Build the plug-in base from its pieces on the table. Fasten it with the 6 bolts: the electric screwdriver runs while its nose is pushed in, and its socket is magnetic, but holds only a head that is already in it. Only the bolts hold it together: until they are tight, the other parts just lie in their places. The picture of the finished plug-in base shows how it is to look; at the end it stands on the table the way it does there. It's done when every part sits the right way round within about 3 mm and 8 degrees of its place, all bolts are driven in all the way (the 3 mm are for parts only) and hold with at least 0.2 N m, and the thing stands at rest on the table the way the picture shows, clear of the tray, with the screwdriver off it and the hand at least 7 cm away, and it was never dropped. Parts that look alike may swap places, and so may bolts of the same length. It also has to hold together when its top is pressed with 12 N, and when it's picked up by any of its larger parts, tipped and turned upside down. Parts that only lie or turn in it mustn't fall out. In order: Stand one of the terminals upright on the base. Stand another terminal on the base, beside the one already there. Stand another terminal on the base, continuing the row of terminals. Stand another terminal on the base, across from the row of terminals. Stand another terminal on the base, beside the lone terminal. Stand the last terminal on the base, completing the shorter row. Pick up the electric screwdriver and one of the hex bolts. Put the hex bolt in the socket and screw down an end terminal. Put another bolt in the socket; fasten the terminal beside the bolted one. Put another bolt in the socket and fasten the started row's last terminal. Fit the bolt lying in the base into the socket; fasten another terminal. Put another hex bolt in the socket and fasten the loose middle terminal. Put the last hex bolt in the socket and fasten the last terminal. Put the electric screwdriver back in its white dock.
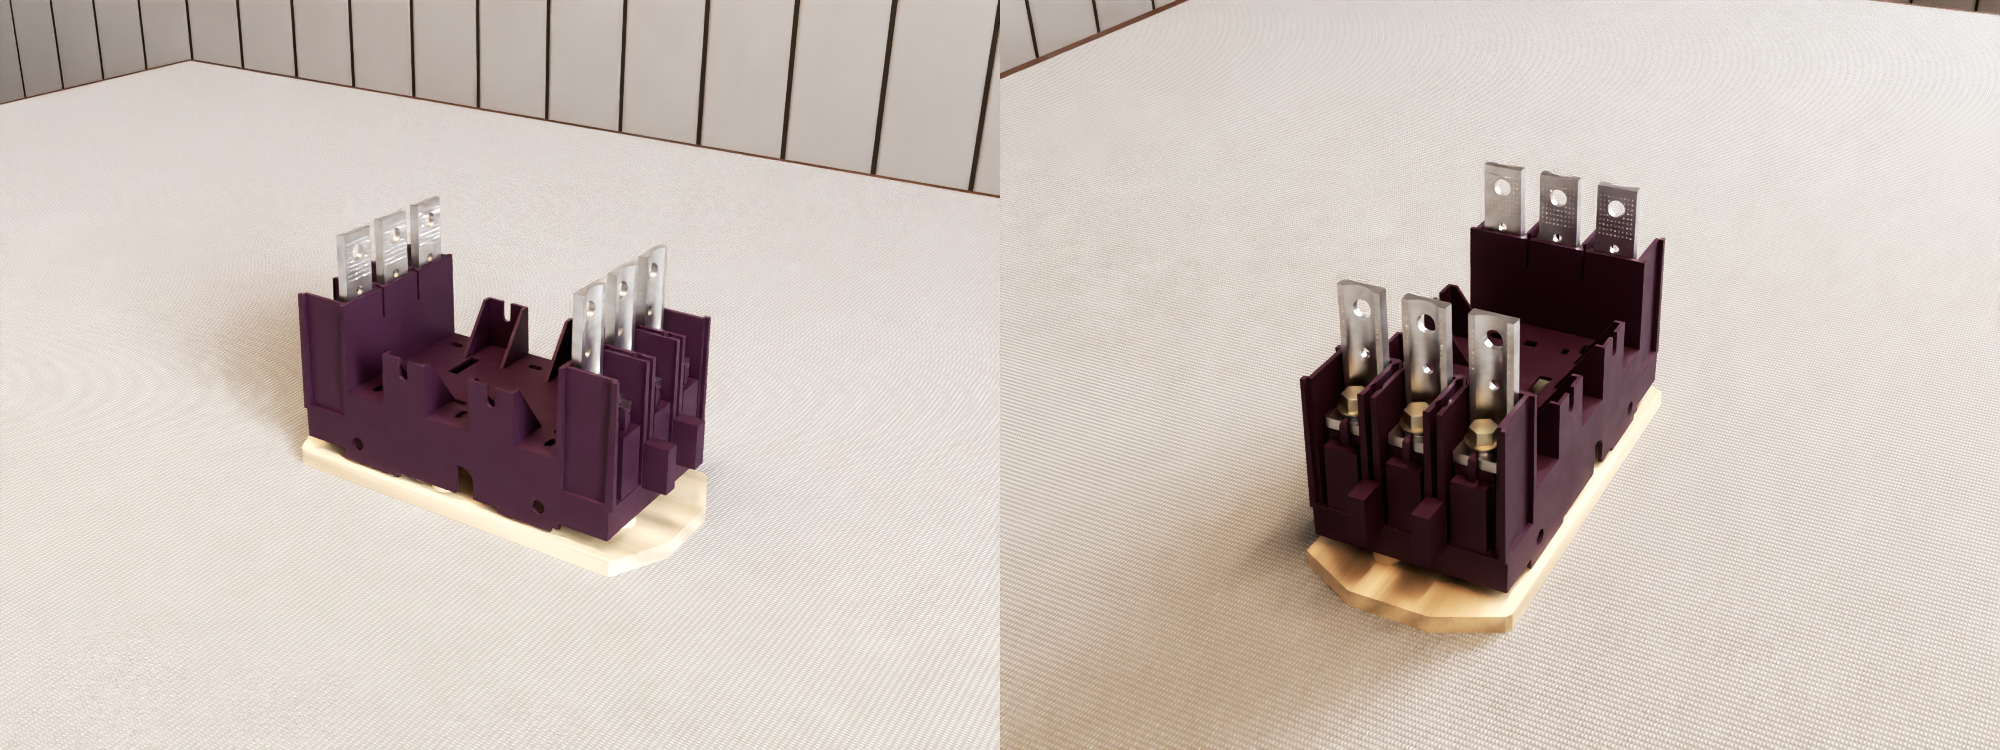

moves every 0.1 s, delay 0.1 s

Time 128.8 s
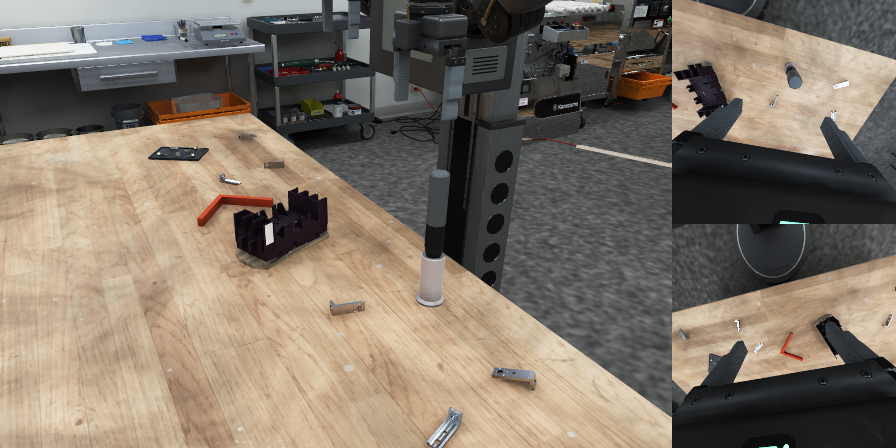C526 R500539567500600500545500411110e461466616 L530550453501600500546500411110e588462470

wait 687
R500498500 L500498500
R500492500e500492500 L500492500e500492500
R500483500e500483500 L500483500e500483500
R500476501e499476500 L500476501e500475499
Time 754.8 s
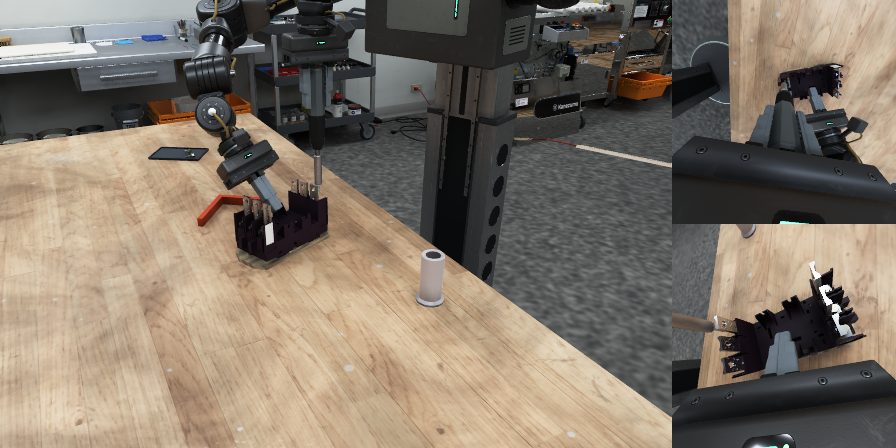C526 R469615502554576465427522435000e435536584 L489565511500600500410500457029e542473489

R505507498 L500504500
R503504499 L500502501
hold
hold
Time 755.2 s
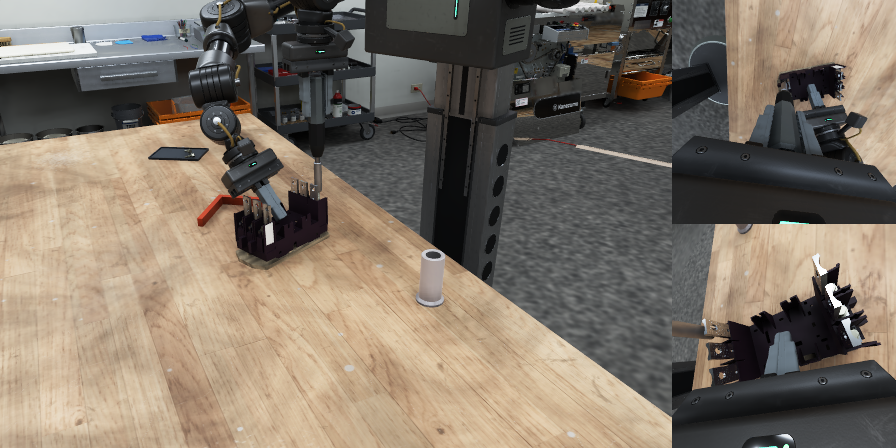C526 R471617501554577465427522435000e436537583 L488567511500600500410500457029e542475488

L500499500
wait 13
L500499499
L500500498
L500501498
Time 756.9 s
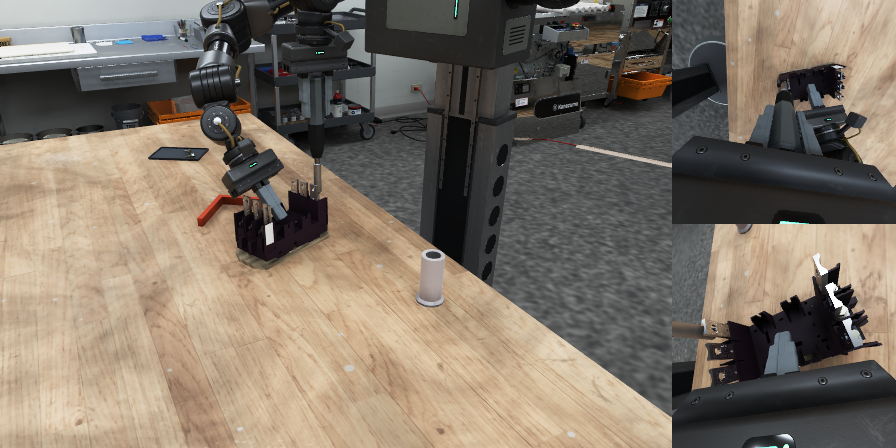C526 R471617501554577465427522435000e436537583 L488568510500600500410500457029e542475488

L500501499
L500501500
L500501500
L500501500
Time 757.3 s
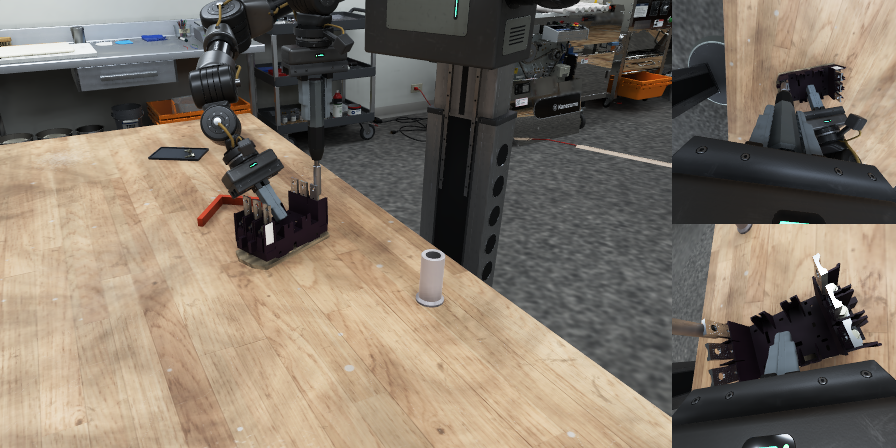C526 R471617501554577465427522435000e436537583 L488569510500600500410500457029e542476488

L500502501
L501503501
L501503500
L501504500
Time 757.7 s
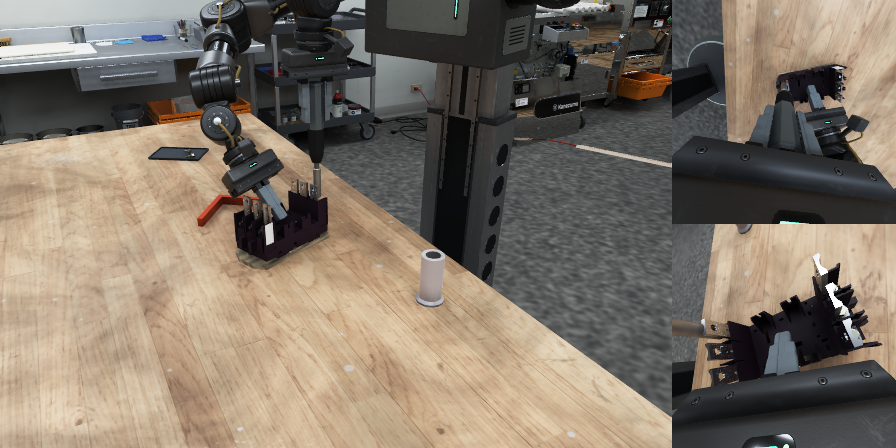C526 R471617501554577465427522435000e436537583 L488570510500600500410500457029e541477488

L501504500
L501504501
L501504501500500499500
L501504501
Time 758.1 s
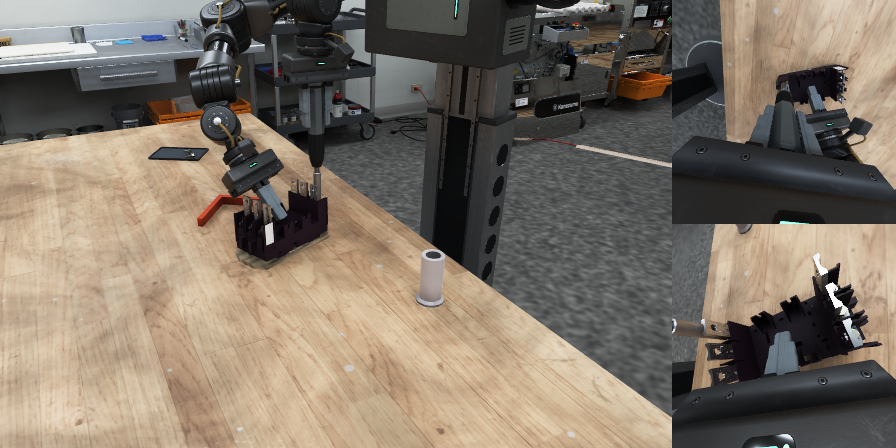C526 R471617501554577465427522435000e436537583 L488573510500600500410500457029e541478488

L500504500
L501499500
L501498500
hold
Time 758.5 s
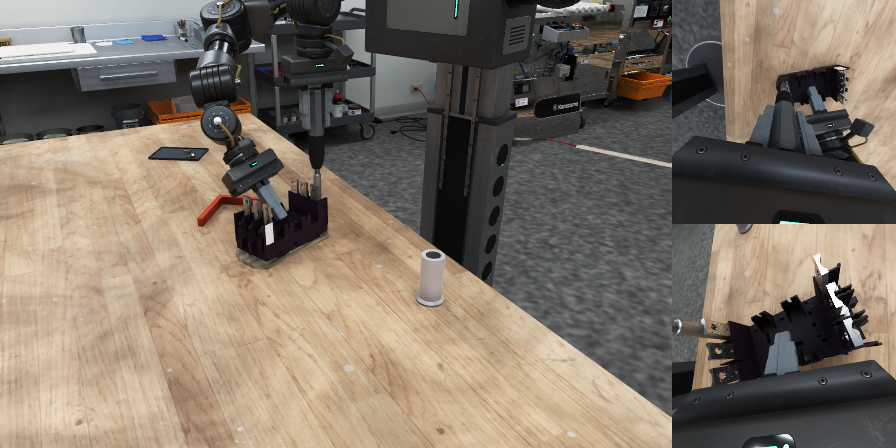C526 R471617501554577465427522435000e436537583 L488573510500600500410500457029e541479487

hold
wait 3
R500500500 L501499500
R500503500 L501502500
R501505500 L501504500
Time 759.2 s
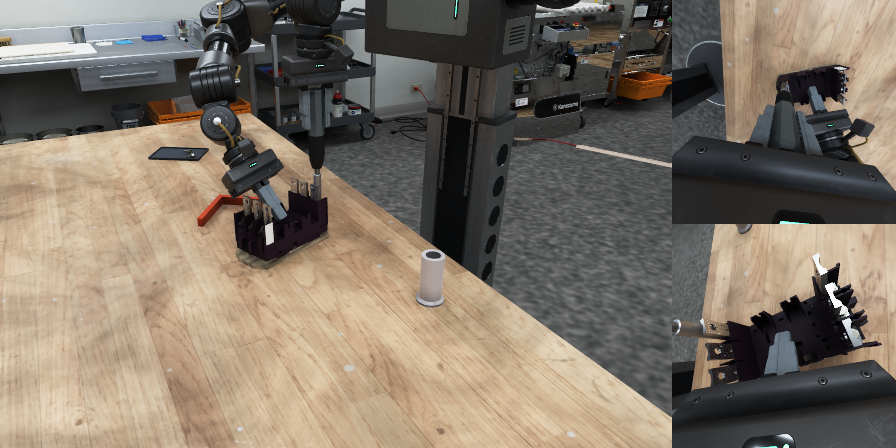C526 R471618501554577465427522435000e436537583 L488573510500600500410500457029e541479487

R501507500 L501505500
R500507500
R500509500 L501505500
L501506499
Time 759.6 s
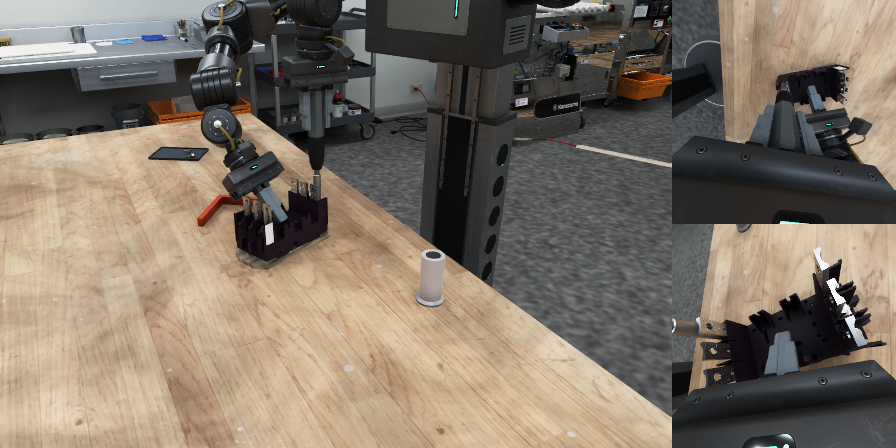C526 R471618501554576465428521435000e437538583 L488574510499600499410499457029e541479487

hold
L500506499
L500506499
L501506499
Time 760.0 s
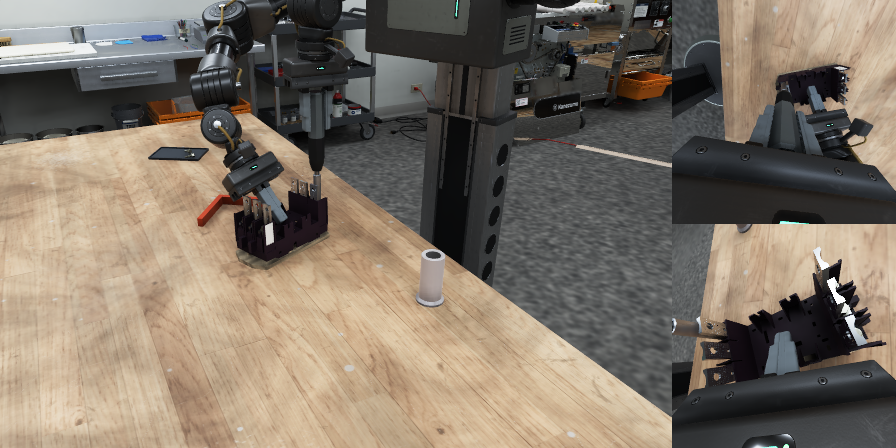C526 R471618501555576465428522434000e437538583 L488574510499600499410499457029e540480487

L501506499
R500508500 L501506499
L501507499
R500509500
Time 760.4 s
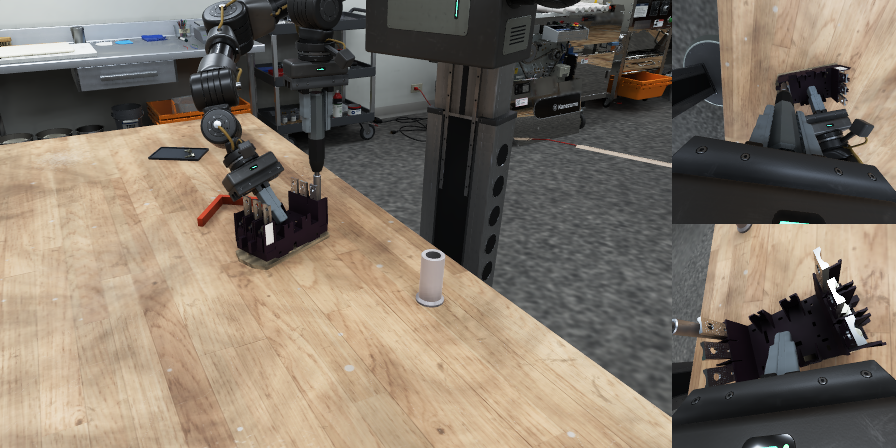C526 R471618501555576465428522435000e437538583 L488575510499600499410499457029e540480487

hold
hold
L500507499
hold
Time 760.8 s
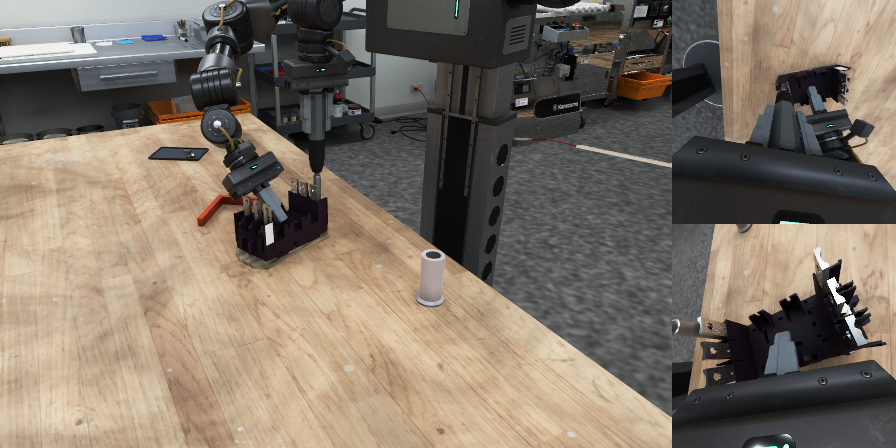C526 R471618501555576465428522434000e437538583 L488575510499600499410499457029e540480487

L501507499
hold
hold
L501507499
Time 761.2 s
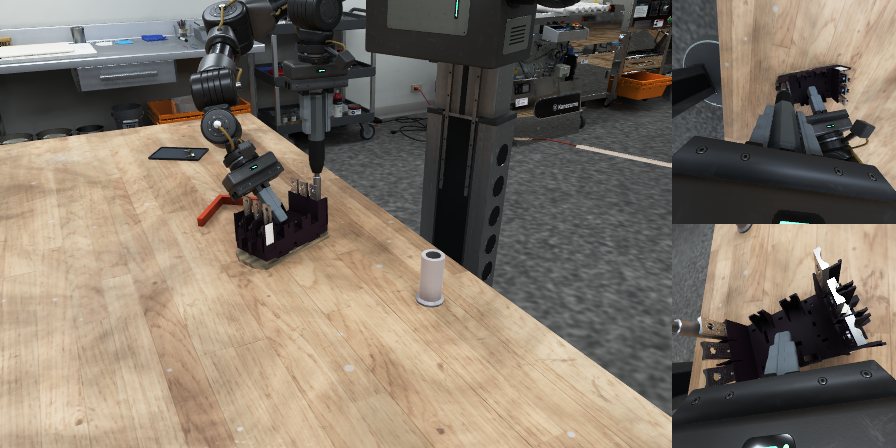C526 R471618501555576465428521434000e437538583 L488575510499600499410499457029e540481487

hold
L501507499
hold
hold
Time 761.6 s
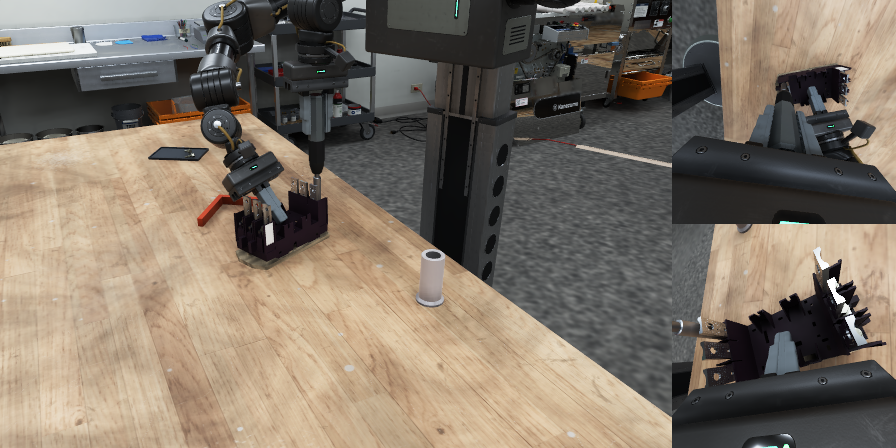C526 R471618501555576464428521434000e437538583 L488576510499600499410499457029e540481487

hold
hold
hold
L501506499
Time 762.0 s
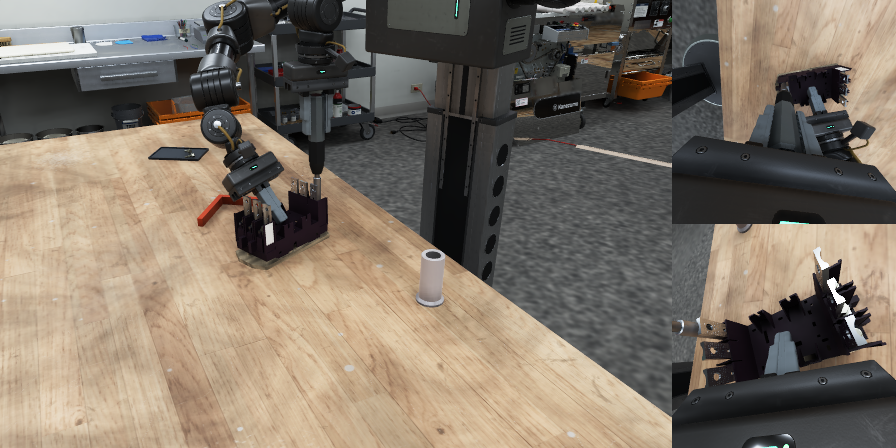C526 R471618501555576465428522434000e437538583 L488576510499600499410499457029e540481487

Re501498498 Le499555482
hold
L501507497
hold
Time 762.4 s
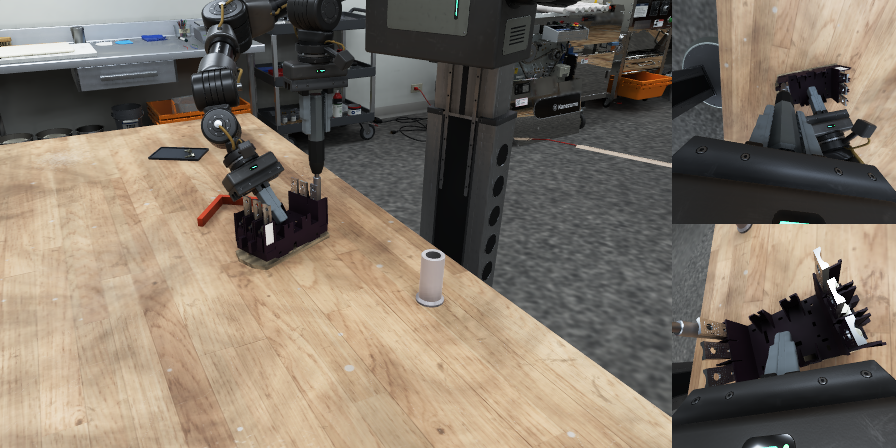C526 R471618501555576465428522434000e436537583 L488576510499600499410499457029e540494482

hold
hold
hold
hold
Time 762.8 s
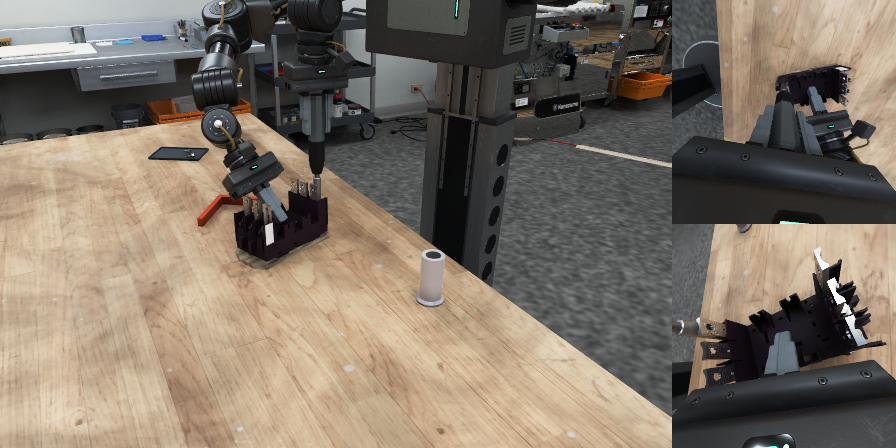C526 R471618501555576465428522434000e436537583 L488576510499600499410499457029e540494482

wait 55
L500505499
L500503499e499497501
L501499499
L501494500e501488503
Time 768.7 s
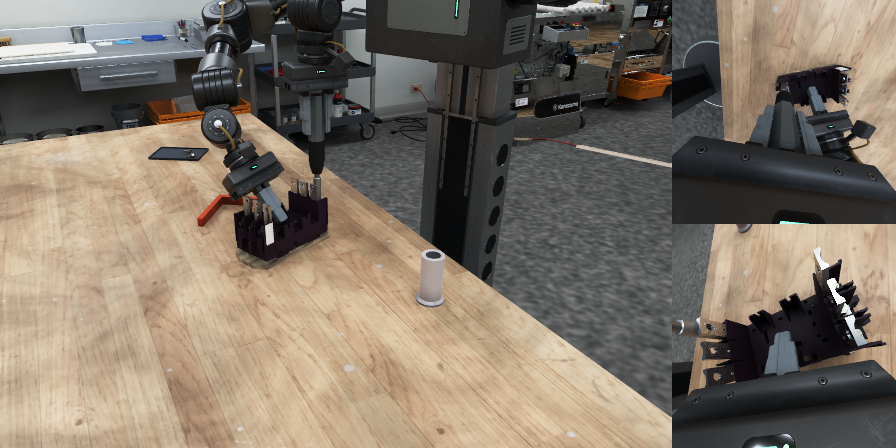C526 R471618501555576465428522434000e437537583 L488575510499600499410499457029e540492483

L501492500
L501490501e500485505
R499507501 L501491502
R497504501 L499494500e500487504
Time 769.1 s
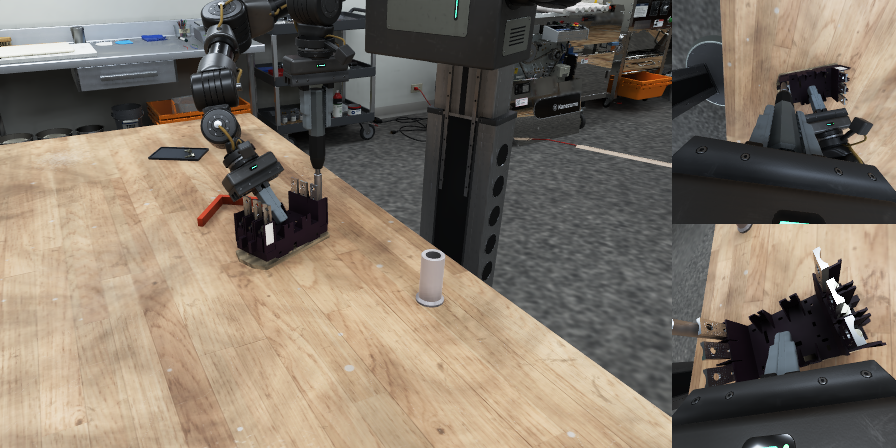C526 R471618501555576465428522434000e436537583 L489572511500600500410500457029e541487484

R494498503 L499492500e502484504
R490491506 L500486500e504478505
R489484508 L502480502e505474506
R489480508 L503475503e507471508
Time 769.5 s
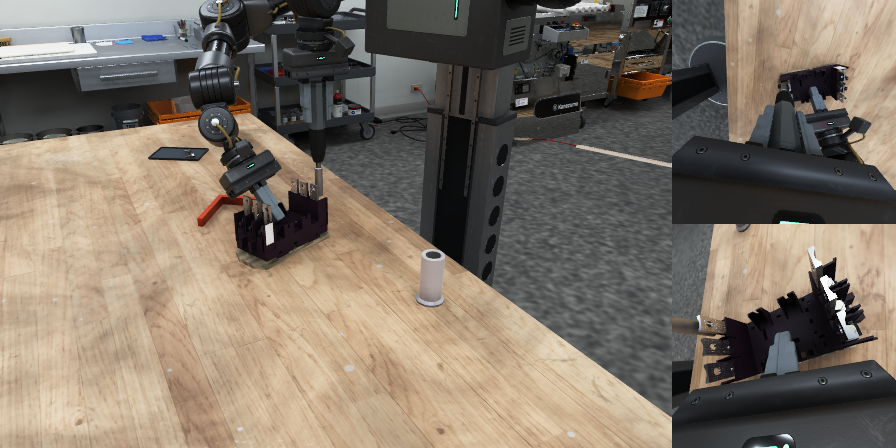C526 R469616502554576465427522435000e434534585 L489568510501600500410501457029e542479486

R491482507 L505475501e509473506
R493486505 L507477495
R494491506502502500500 L508479488
R494499510504505499500 L511483482
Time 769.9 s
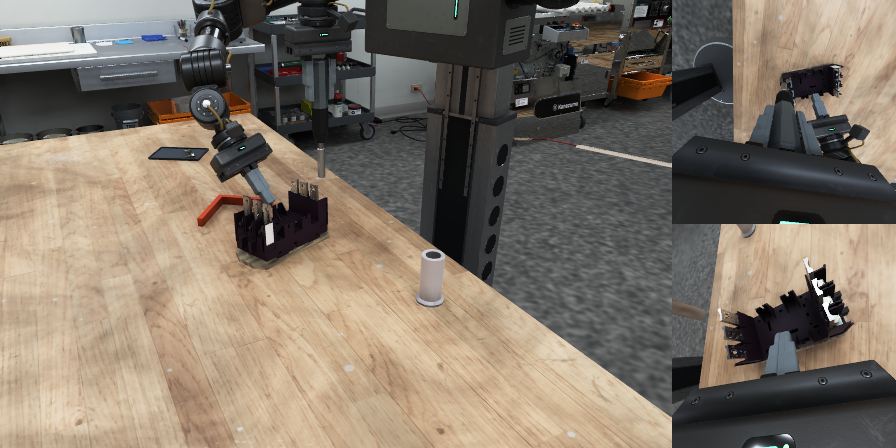C526 R465609505554577465427522435000e430530589 L491558510501600500410500457029e546470487

R490501517507508498500 L512485479
R487502526510511498500 L513488480e517489493
R481503534513515498500 L511490482
R478504541515519497500 L508492487e511491497
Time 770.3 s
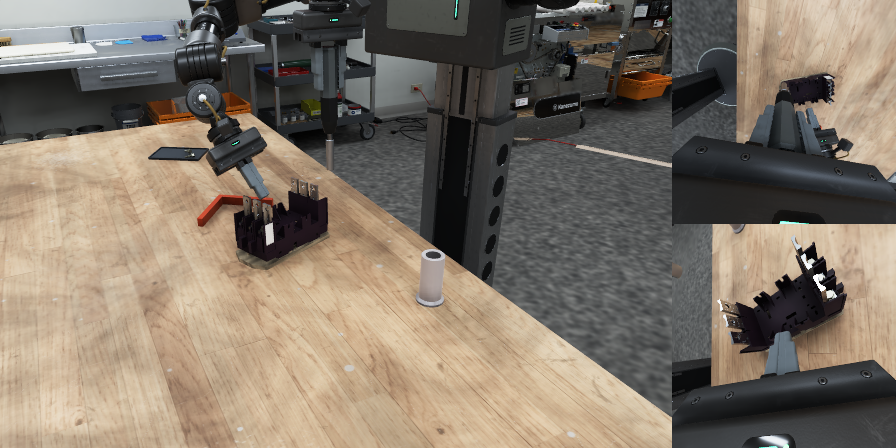C526 R460609514551580467420530449000e426529597 L496552501501600500410501457029e554466483

R475503545516522497500 L504495492
R475503545516522497500 L502497497
R476503545516523497514
R476502546516524497506
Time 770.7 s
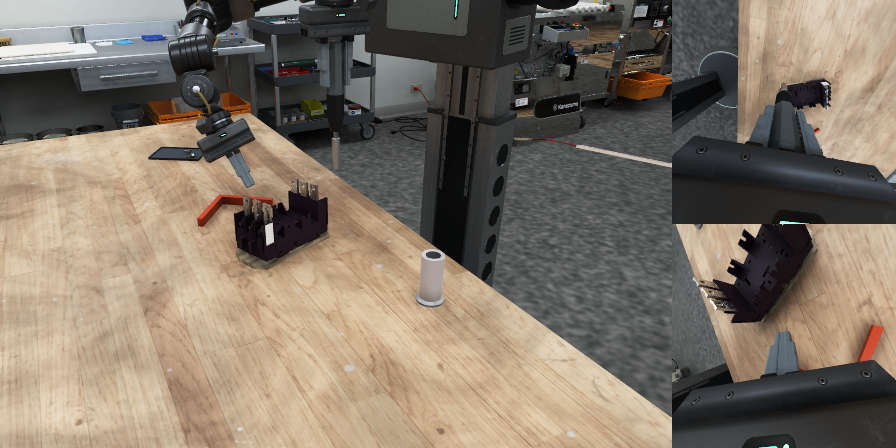C526 R449611532545585471411542485000e420529613 L498551498501600500410501457029e556464483

R476502546516524498507
R475502545515523498500
R474503546514524499500
R474503546514525499500
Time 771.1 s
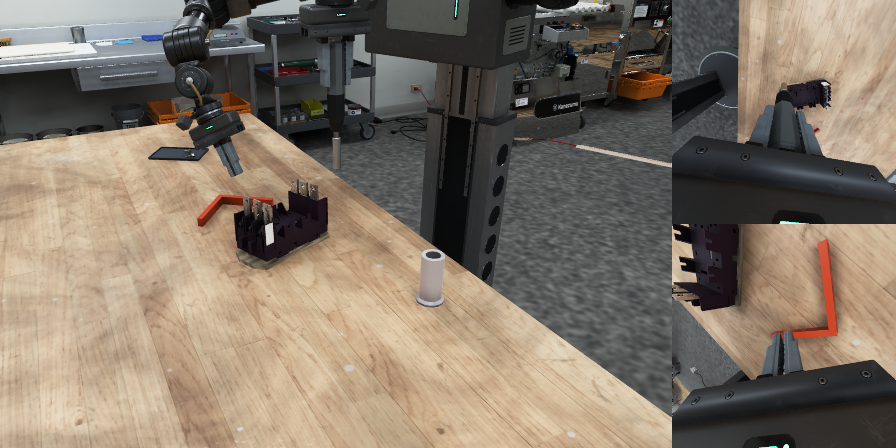C526 R439612552538589475414544526004e417527628 L498551498501600500410501457029e556464483

R474502546513525499504
R474502546513525500500
R473502545512525500500
R473502544512525500500
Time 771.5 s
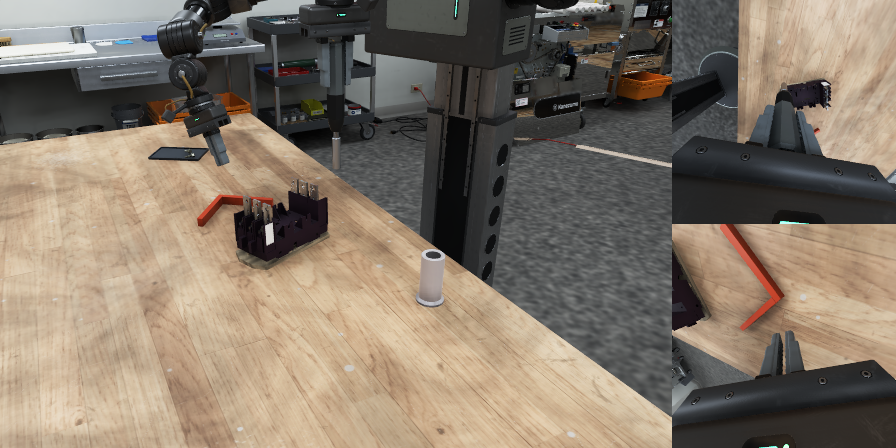C526 R428613571530593480431535564006e416525643 L498551498501600500410501457029e556464483

R473502545512526501503
R474502546511526502500e503491530
R476502546510526502500
R476501545509526502500
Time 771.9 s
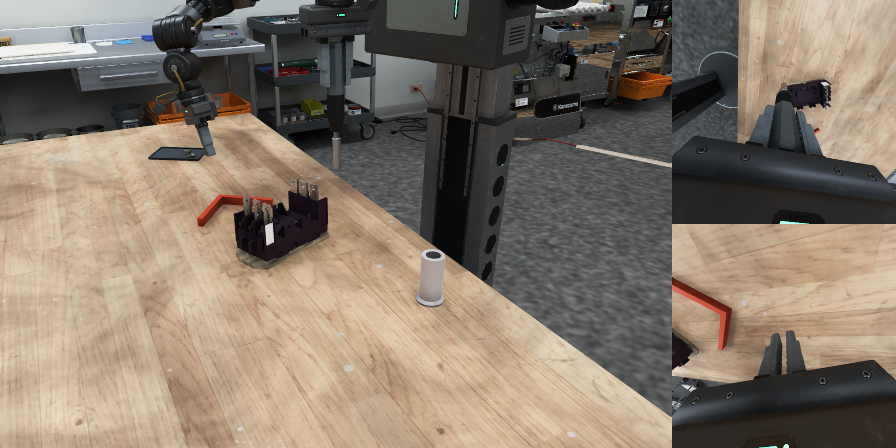C526 R416614591522596486461522589008e418522656 L498551498501600500410501457029e556464483

R476502544509526502500
R475502544508527502500
R475502544508527503503
R474502545507527504500
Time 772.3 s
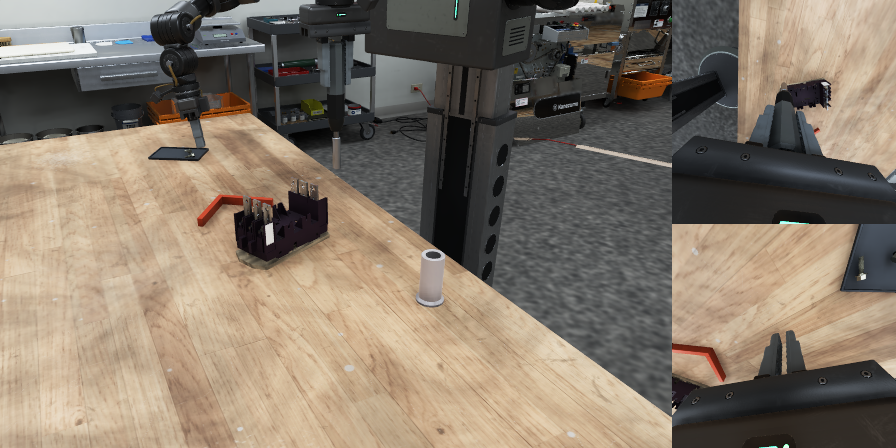C526 R406614610515598490499510600008e421521667 L498551498501600500410501457029e556464483

R475502545507527504504
R476502545506527504500
R477503543505525504500
R479506539505523504500 L500499500
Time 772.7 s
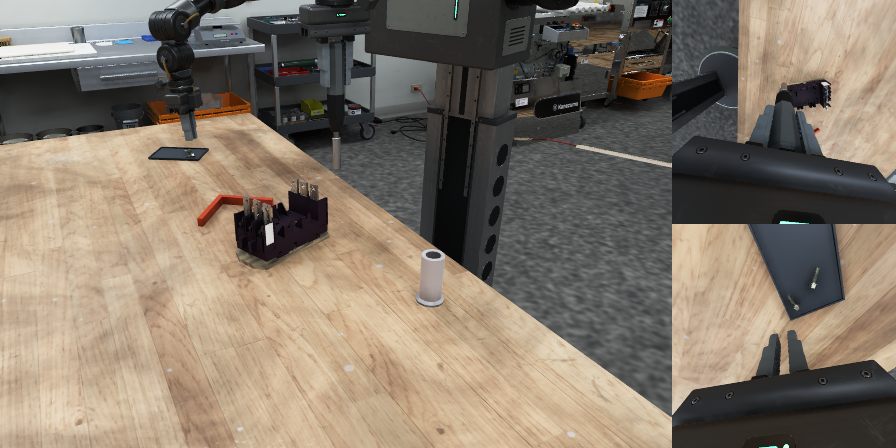C526 R395615629506600496538502593012e424520676 L498551498501600500410501457029e556464483

R483510532504519504500
R487512524502514503500
R492511516501510502500
R496509509501505502500
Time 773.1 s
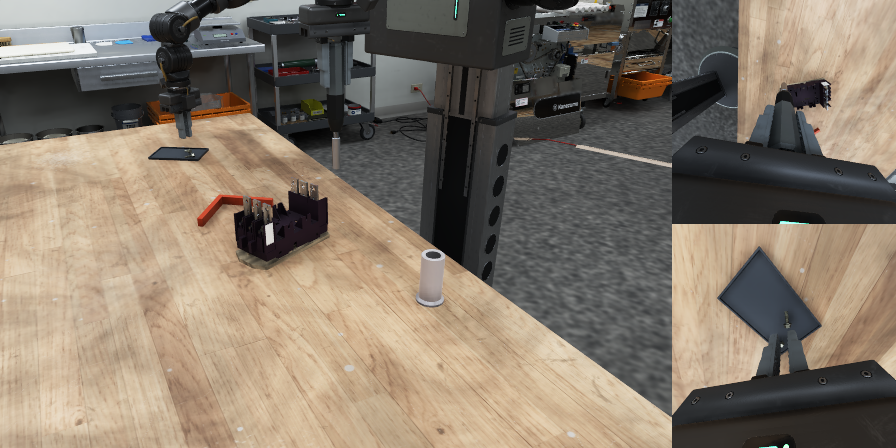C526 R388620641501600499560500580012e426521679 L498551498501600500410501457029e556464483

R499507504501502501500
hold
hold
hold
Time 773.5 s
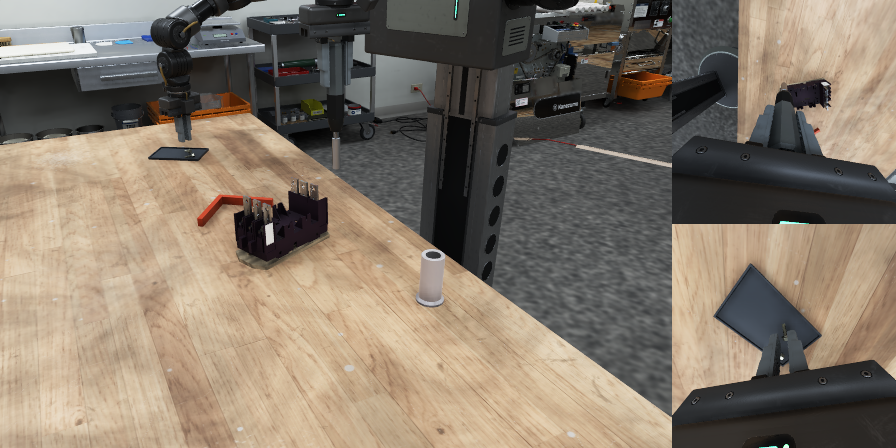C526 R388622643500600500563500578012e426521678 L498551498501600500410501457029e556464483

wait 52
R500501500
R500503501500501500500
R500506501500502500500
R499509501
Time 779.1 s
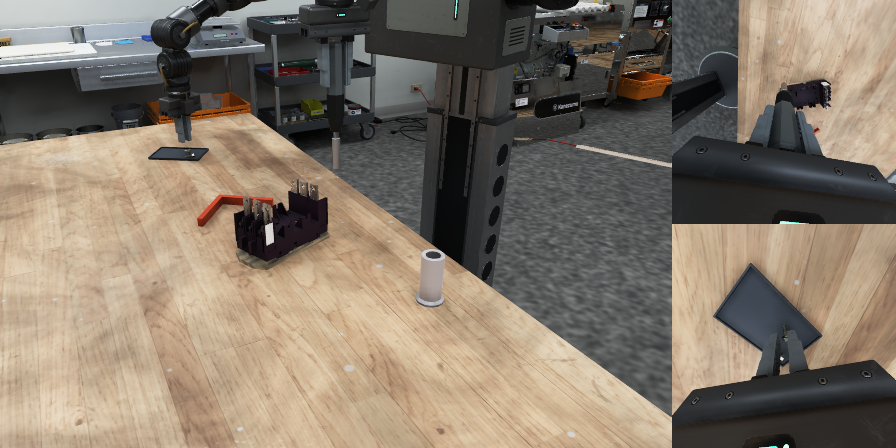C526 R388623643500600500563500577012e425522678 L498551498501600500410501457029e556464483

R499511501500502500500e498502495
R500512501
R500511500500501501500
R501509500
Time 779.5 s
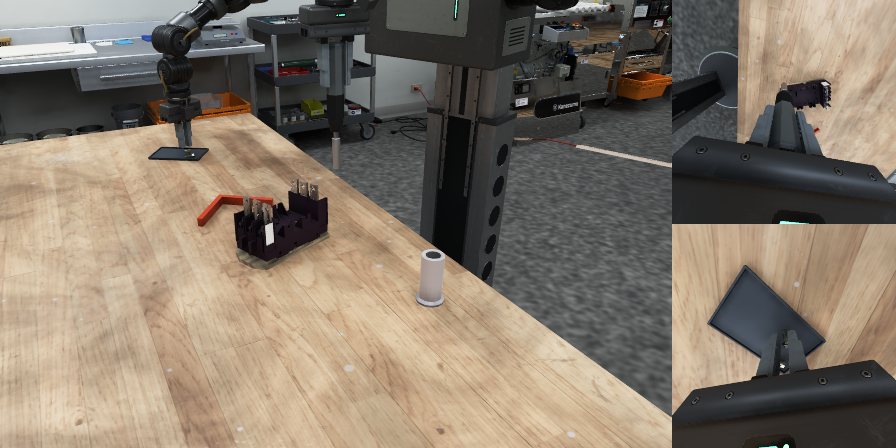C526 R387628643500600500565500576012e425523676 L498551498501600500410501457029e556464483

R501507500
R500505500
hold
hold
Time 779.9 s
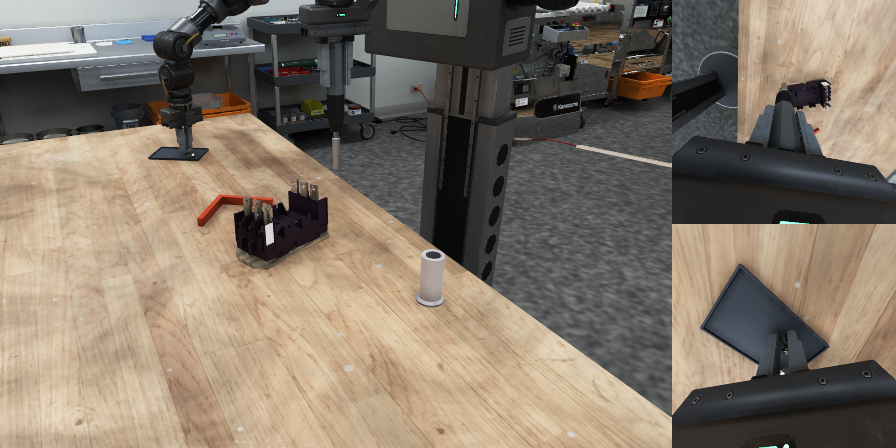C526 R387631643500600500565500576012e425525675 L498551498501600500410501457029e556464483

R501500501500500500488
hold
hold
hold
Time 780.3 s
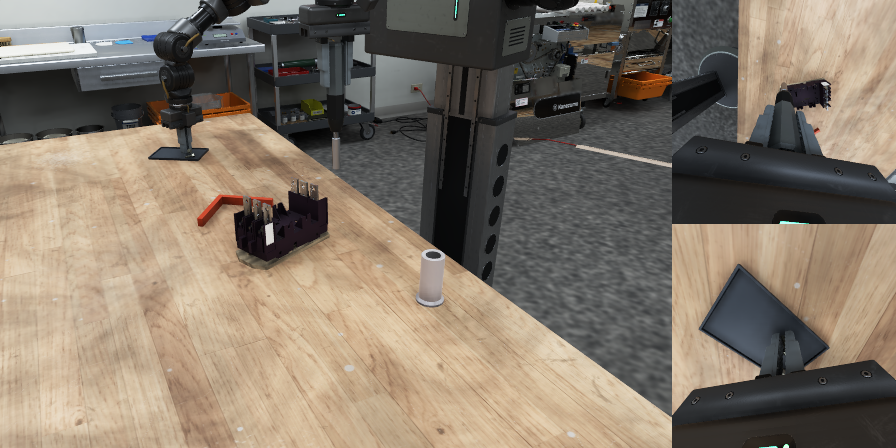C526 R388631644500600500565500576005e425525675 L498551498501600500410501457029e556464483

hold
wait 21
R500499500
R500496500
R500493500
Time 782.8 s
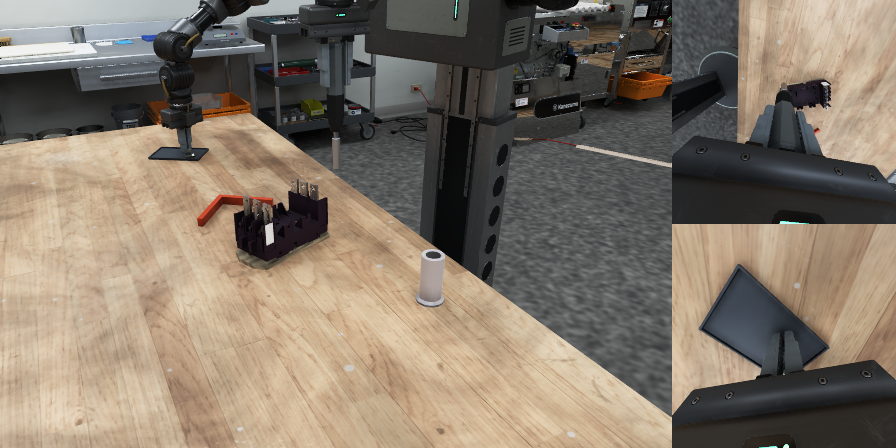C526 R387630644500600500565500576005e425524676 L498551498501600500410501457029e556464483

R503490496499501500500
R507487491497502500500
R513485485495502499500
R518484480494503499500
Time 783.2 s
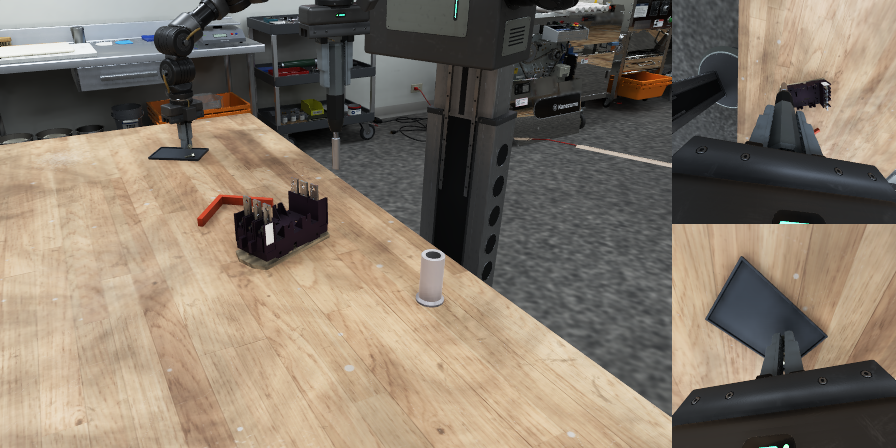C526 R390625640500600496567503574005e426522679 L497551498501600500410501457029e556464483

R523486471492505499500
R528489464490506499500
R531492459488506498500
R533493457488507497500
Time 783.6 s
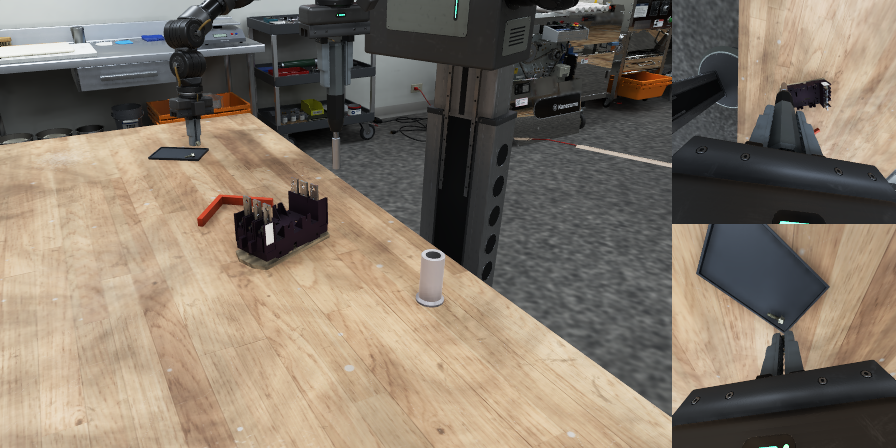C526 R401621626500599483573511568005e428520682 L498551498501600500410501457029e556464483

R533493457488507497500
R534493457488507497500
R534493458487506497500
R534492458487506497500e498502496
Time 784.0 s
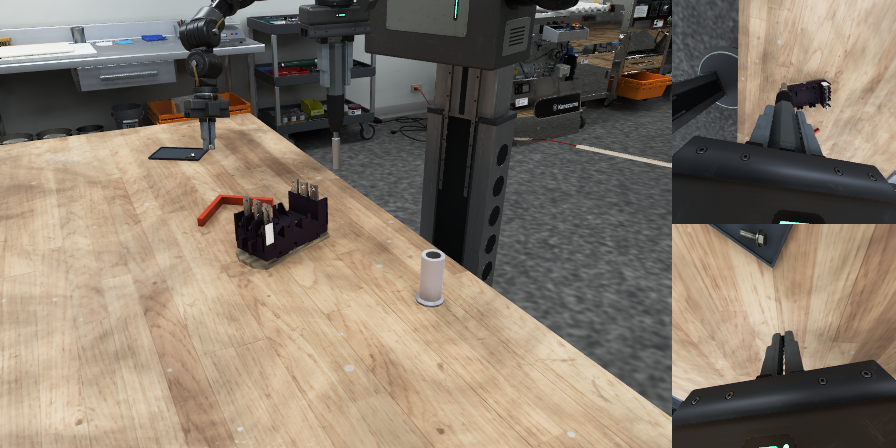C526 R415618607502594466580519557005e428522683 L498551498501600500410501457029e556464483

R534492458488506497500
R533492456488506497500
R533492456488506496500
R532492458488506496500
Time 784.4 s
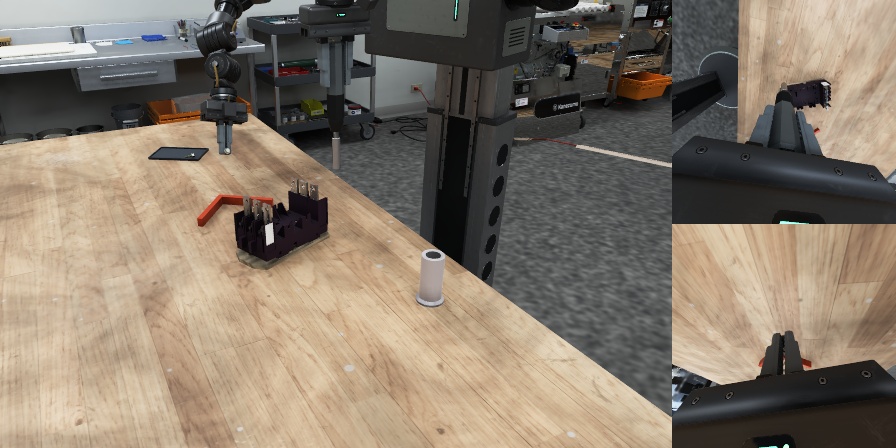C526 R430615589502587450586524546005e426525678 L498551498501600500410501457029e556464483

R532491458488506495500
R532490459488506495500
R532490458488505495500
R532491459488505495500
